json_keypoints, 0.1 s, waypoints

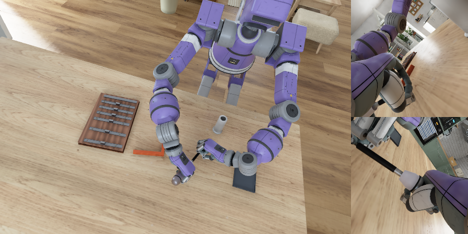R 732 -111 32, 36 -4 -93, 28 96 7, 0, tips 35 64 102, 20 38 68, 5 37 67, -9 34 62. L 587 -66 28, 6 -55 -83, 48 75 -46, 0, tips 18 -39 106, 20 -52 108, 6 -45 62, -10 -44 56. Base. Camera 1077 -156 902, -59 -5 -81, -26 96 13
{"right": {"points": [689.5, -106.5, 144.0, 729.5, -120.5, 31.2, 735.1, -101.3, 32.6], "thumb": [35.4, 64.3, 102.1], "index": [20.1, 37.8, 67.8], "middle": [5.3, 36.7, 67.2], "ring": [-9.4, 33.6, 61.5]}, "left": {"points": [580.6, 0.2, 127.7, 592.0, -58.2, 23.0, 582.4, -73.1, 32.2], "thumb": [17.8, -39.4, 106.0], "index": [19.6, -51.6, 107.8], "middle": [6.4, -45.0, 62.2], "ring": [-10.3, -43.6, 55.6]}, "base": [0.0, 0.0, 0.000]}

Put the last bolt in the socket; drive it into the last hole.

{"right": {"points": [687.7, -106.1, 144.8, 727.7, -120.0, 32.1, 733.2, -100.8, 33.5], "thumb": [33.9, 64.5, 102.2], "index": [20.1, 45.8, 56.9], "middle": [5.2, 43.8, 58.4], "ring": [-10.3, 41.7, 54.2]}, "left": {"points": [560.4, -64.2, 144.2, 593.2, -54.6, 28.7, 587.1, -73.6, 27.1], "thumb": [19.2, -50.3, 98.8], "index": [21.1, -42.0, 101.9], "middle": [6.3, -45.1, 62.2], "ring": [-10.3, -43.6, 55.5]}, "base": [-0.2, -0.2, 0.000]}
